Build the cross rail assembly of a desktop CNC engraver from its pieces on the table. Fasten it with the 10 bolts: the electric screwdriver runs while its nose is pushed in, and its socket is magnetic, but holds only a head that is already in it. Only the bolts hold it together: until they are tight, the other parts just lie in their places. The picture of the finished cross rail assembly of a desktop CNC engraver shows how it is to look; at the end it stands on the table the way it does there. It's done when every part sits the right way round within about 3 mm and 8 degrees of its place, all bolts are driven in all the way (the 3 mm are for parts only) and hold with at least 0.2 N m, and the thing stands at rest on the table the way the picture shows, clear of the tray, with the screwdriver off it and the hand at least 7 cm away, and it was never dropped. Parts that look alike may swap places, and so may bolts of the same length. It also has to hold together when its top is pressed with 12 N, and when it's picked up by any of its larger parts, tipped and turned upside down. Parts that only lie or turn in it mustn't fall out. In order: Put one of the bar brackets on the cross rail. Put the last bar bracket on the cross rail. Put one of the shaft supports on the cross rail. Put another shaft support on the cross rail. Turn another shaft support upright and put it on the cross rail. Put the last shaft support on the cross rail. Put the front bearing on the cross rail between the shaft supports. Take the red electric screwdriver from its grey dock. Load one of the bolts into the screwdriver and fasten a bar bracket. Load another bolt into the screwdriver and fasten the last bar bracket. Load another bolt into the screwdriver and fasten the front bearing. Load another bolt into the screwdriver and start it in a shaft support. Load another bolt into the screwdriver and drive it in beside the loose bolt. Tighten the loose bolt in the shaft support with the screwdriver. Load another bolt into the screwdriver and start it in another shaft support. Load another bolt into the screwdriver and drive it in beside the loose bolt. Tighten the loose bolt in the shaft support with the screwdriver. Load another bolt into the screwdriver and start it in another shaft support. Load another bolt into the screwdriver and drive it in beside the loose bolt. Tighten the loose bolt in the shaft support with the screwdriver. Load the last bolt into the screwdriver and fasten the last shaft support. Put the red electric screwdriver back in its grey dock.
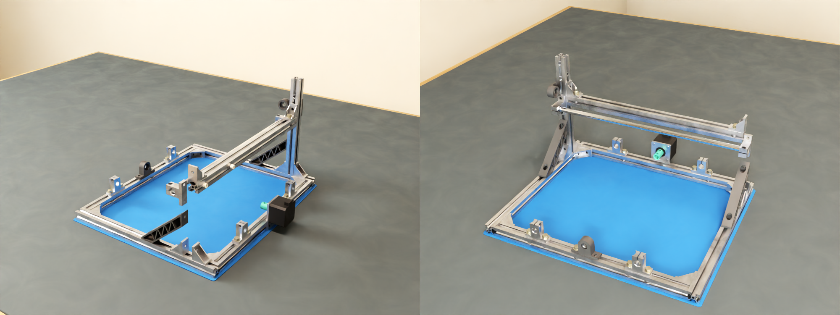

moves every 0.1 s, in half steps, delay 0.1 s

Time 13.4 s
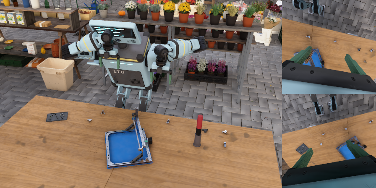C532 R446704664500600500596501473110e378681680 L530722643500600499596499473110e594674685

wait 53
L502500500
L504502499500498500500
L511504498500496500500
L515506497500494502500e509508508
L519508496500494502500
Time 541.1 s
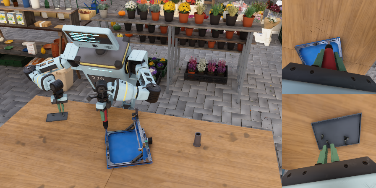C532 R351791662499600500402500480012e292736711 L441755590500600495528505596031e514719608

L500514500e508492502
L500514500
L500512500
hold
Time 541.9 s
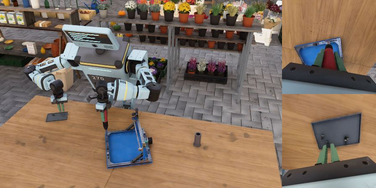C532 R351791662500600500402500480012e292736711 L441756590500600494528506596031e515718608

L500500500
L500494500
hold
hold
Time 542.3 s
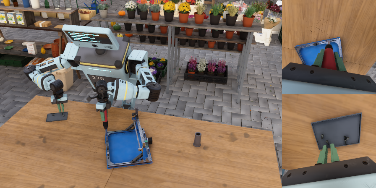C532 R351791662500600500402500480012e292736711 L441755590500600495528505596031e515718608

hold
hold
hold
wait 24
R496494499500512500500
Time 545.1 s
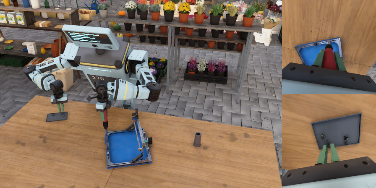C532 R351791662500600500402500480012e292736711 L441755590500600495528505596031e515718608

R494488497500528500500
R491488494500546500500
R487490491500562500500
R487494491500570500500
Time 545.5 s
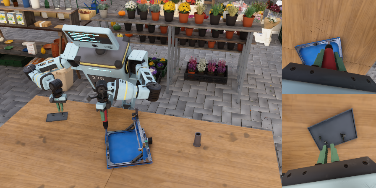C532 R349788660499600500402499519012e292735712 L441755590500600495528505596031e515718608

R489496492500574500500
R489498492500574500500
R489498492500572500500
R489498492500572498500e498494502
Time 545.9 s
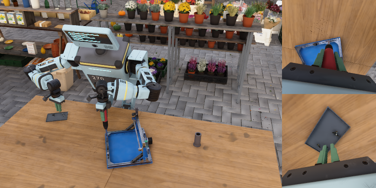C532 R347788659499600501422499562012e292736713 L441755590500600495528505596031e515718608

R489498492500572500500 Le502496500
R489498492500572500500
R491500492500572500500
R489500492500574500500
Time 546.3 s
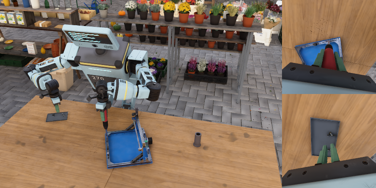C532 R344787657500600501471499596012e292735713 L441755590500600495528505596031e515717608

R489500492500574500500
R489500492500572500500
R487502491500572500500
R485504491500568500500
